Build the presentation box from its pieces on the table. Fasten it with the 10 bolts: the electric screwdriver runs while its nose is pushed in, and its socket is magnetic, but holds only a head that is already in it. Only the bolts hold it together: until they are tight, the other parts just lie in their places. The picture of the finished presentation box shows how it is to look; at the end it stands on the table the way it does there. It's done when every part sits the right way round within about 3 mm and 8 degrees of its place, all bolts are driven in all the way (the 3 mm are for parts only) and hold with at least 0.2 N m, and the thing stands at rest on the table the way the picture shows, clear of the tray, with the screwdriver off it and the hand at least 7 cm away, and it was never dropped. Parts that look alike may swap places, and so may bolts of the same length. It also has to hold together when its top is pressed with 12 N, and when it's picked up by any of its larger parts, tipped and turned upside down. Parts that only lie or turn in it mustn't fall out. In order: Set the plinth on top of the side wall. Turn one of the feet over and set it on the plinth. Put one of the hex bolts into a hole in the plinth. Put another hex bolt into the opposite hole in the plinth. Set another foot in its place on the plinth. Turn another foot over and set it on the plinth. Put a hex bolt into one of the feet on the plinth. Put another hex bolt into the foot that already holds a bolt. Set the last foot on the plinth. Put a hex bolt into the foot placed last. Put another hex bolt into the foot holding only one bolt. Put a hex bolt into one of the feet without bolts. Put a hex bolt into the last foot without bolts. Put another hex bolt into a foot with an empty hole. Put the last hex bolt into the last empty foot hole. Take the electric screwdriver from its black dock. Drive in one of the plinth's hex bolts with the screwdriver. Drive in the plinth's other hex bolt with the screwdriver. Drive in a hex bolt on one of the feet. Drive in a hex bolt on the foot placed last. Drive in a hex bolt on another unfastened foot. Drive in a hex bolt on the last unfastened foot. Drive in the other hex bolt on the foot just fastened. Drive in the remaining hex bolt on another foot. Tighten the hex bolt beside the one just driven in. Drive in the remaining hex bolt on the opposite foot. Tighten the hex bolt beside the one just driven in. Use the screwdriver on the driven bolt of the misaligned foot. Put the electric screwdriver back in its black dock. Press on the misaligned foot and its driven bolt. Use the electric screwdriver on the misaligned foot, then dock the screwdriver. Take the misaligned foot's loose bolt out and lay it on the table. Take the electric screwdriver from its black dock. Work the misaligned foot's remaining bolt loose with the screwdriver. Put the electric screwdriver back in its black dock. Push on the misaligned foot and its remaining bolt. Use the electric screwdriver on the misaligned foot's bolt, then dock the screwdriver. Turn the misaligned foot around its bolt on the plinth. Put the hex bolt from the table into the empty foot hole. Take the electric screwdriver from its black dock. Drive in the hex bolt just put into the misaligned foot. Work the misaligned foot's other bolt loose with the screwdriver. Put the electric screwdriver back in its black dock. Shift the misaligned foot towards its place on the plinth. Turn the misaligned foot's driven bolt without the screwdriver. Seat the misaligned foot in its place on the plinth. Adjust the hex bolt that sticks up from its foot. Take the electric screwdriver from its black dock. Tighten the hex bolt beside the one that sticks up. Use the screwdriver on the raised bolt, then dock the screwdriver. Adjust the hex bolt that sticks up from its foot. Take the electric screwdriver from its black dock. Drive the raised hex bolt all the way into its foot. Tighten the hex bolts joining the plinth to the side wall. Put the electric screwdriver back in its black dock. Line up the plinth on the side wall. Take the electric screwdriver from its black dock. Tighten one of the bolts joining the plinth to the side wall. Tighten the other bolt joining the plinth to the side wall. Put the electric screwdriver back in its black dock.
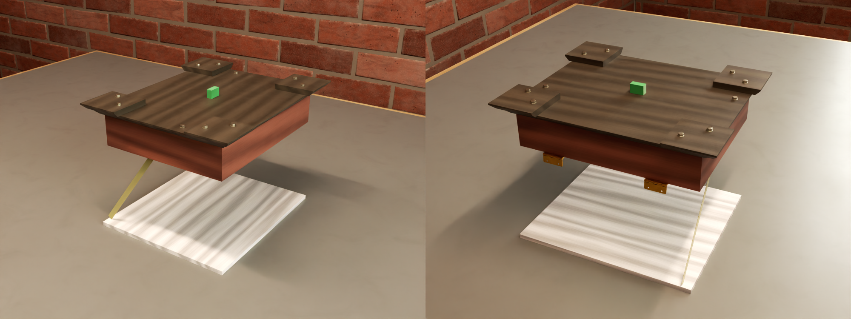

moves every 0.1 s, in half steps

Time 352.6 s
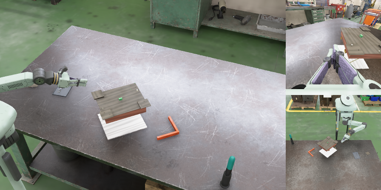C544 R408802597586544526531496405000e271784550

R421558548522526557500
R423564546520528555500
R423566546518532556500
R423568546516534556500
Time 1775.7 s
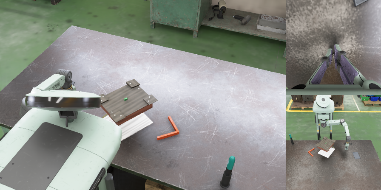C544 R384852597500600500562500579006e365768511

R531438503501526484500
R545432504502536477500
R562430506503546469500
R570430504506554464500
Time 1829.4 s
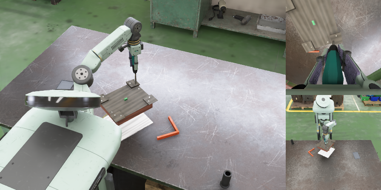C544 R484774600501600499467502594027e425743538

hold
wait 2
R498500500
hold
hold
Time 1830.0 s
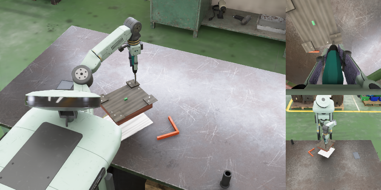C544 R483774600501600499467502594027e425743538

hold
hold
hold
R500500500500504500500
R502500500500522500500
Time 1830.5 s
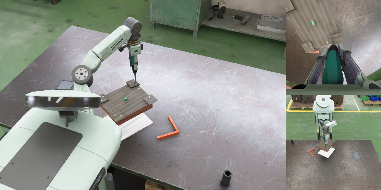C544 R483774600501600499469501595027e425743538

R502500500500538500500e501512506
R502500498500548500500
R500500498500548500500
R498500498500550500500
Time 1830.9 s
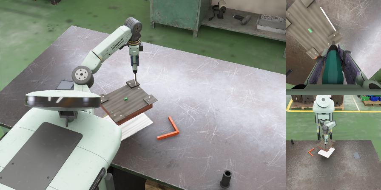C544 R484774600501600499502501600027e425745539

R496500501500548500500
R498500502500548500500
R498500502500548500500
R500500500500548500500
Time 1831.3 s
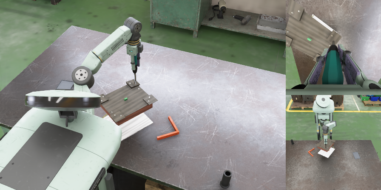C544 R483774600500600499536501593027e425746539

R500500500500548500500
R502500500500550500500
R502500500500550500500
R502500500500548500500
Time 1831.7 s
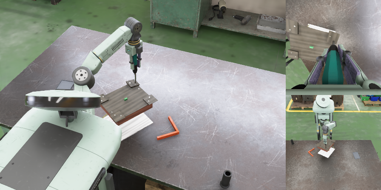C544 R484774600500600499566501575027e426747540

R500500500500544500500
R500500500500526500500
R500500498500510500500
hold
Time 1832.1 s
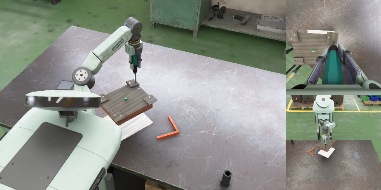C544 R484774600500600499577501563027e426748540

hold
R500500500
hold
hold
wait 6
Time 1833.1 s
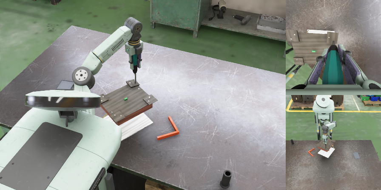C544 R484774600500600499577501564027e425748540

hold
hold
hold
hold
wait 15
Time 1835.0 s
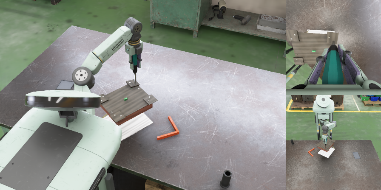C544 R484774600500600499577501564027e426748540

hold
hold
hold
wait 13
R500498500
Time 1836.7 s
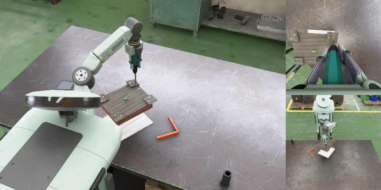C544 R484774600500600499577501564027e426748540

R500496500
R500494500
R500490500
R500488498
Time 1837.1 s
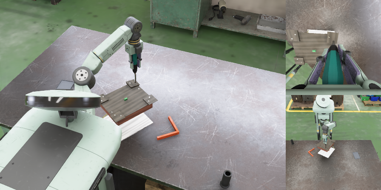C544 R484773600500600499577501564027e426747540

R500488498
R500488500
hold
R500496500
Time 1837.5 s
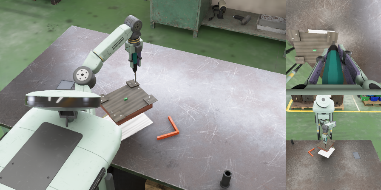C544 R484772600500600499577501564027e427746540

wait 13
R498498500
R492496501
R484498503
R478498504
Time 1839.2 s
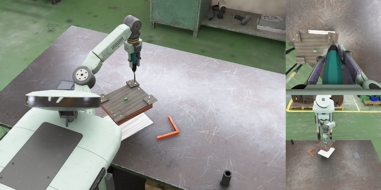C544 R483771600500600499577501563027e426746540

R474498504
R472498505
R472498505
R474498504
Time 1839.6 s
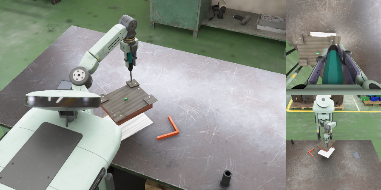C544 R477771601500600499577501563027e422747539

R479500506
R484504503
R490506502
R496506501
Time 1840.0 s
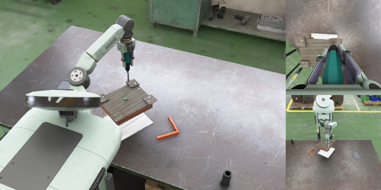C544 R473772602500600499577501563027e420747539

R498506500
R500506500
R500506500
hold
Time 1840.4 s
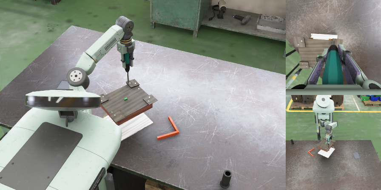C544 R473774602500600499577501564027e419748539

R500502500
hold
hold
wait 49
R500500498
